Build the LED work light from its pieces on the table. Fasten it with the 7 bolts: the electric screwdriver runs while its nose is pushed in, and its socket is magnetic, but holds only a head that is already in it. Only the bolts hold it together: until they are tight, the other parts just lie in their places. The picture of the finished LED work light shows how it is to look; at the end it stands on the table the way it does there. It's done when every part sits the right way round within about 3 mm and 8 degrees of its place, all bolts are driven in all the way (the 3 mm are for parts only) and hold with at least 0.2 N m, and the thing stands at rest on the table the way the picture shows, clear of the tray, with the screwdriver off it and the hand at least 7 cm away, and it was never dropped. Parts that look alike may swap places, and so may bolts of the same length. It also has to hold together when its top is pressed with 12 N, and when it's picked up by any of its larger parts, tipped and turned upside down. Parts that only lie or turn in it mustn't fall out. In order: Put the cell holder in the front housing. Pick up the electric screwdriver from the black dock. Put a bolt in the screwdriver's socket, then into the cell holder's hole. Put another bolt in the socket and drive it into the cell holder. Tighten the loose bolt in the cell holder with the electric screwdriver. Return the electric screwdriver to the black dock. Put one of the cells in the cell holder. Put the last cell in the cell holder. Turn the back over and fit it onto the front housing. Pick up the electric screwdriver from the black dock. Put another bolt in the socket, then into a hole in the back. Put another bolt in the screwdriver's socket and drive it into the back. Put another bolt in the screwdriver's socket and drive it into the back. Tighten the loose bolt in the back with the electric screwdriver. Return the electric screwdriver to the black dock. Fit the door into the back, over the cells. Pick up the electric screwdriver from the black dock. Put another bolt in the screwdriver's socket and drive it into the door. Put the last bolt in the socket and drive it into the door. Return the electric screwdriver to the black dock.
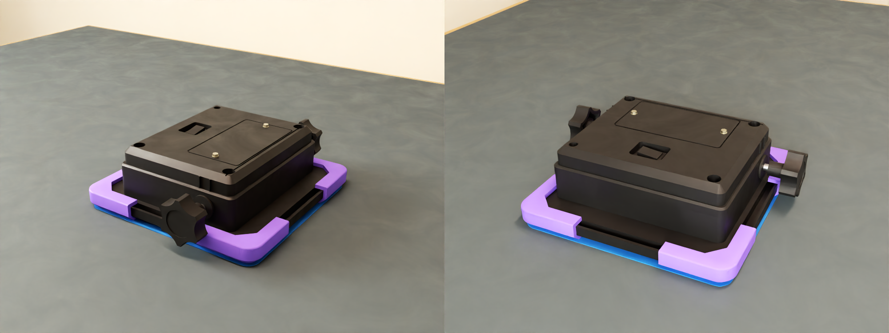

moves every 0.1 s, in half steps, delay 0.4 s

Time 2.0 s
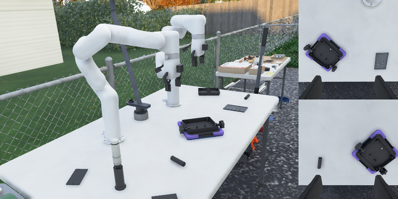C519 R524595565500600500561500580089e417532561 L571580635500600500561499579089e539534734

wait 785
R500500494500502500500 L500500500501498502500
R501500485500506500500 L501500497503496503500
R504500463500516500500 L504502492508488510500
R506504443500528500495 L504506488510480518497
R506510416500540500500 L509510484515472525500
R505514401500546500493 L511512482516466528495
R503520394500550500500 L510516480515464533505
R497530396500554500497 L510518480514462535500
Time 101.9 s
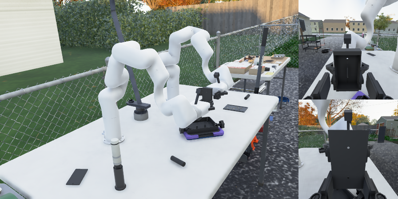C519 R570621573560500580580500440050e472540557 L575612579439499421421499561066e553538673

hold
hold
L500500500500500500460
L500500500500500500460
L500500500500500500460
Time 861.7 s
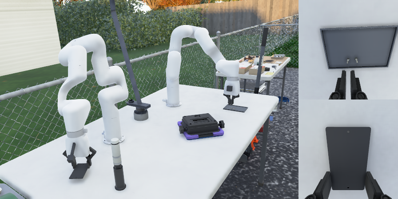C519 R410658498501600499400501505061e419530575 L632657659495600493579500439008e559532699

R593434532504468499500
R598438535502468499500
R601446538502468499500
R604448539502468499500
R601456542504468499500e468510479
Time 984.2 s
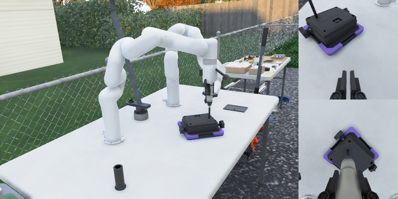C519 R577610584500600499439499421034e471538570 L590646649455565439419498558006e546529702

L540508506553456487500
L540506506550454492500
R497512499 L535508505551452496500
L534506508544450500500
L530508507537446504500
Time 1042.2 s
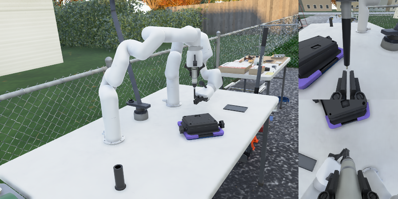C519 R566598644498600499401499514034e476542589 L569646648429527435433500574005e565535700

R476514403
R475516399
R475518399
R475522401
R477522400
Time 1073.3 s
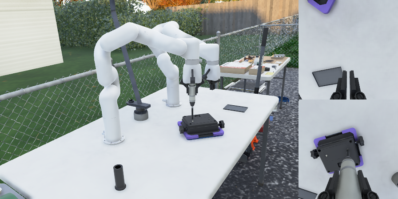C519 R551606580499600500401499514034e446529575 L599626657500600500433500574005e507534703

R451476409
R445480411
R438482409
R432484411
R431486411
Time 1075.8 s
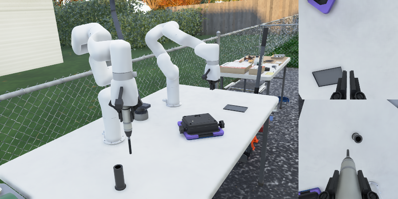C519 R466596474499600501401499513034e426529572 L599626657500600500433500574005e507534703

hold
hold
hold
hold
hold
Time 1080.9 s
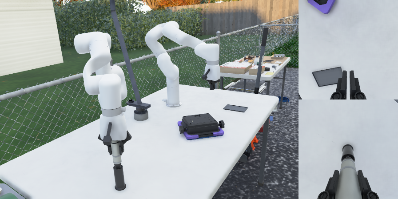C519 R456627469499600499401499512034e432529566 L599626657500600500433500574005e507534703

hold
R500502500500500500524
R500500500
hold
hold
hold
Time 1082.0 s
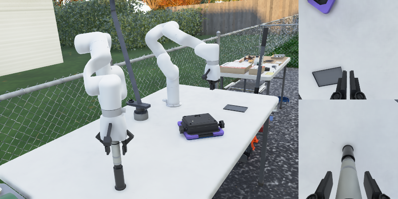C519 R456627468499600499401499512058e433529566 L599626657500600500433500574005e507534703

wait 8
R500498500 L500500500500500500514
R500494500
R500486500 L500500500500500500540
R502472499 L500500500500500500540
R502458499 L500500500500500500540
R499444498 L500500500500500500538
R497438499e478502511
R499440498
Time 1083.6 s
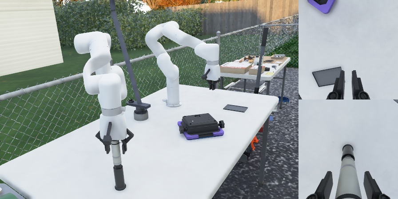C519 R456626469499600499401499512058e432529566 L599626657500600500433500574018e507534703

R500452500
R503470501
R502482499
R500496500
hold
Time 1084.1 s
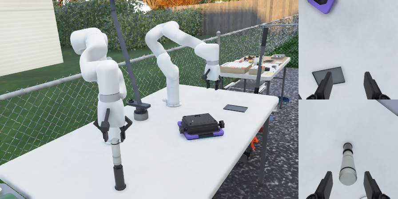C519 R456612468499600498401499512058e428529569 L599626657500600500433500574061e507534703

hold
R500500500
hold
hold
hold
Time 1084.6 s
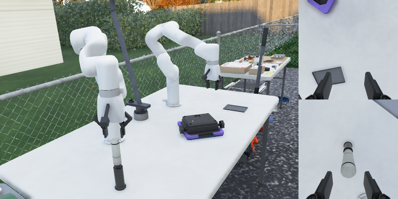C519 R457608468499600499401499512058e427529570 L599626657500600500433500574060e507534703

hold
hold
hold
hold
hold
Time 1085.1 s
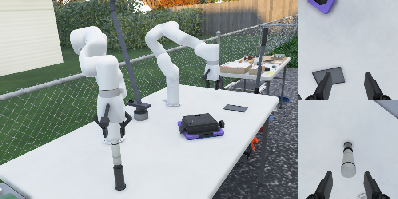C519 R457608468499600499401499512058e427529570 L599626657500600500433500574060e507534703

hold
hold
hold
hold
hold
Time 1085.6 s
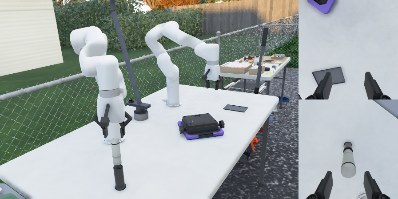C519 R457608468499600499401499512058e427529570 L599626657500600500433500574060e507534703

done
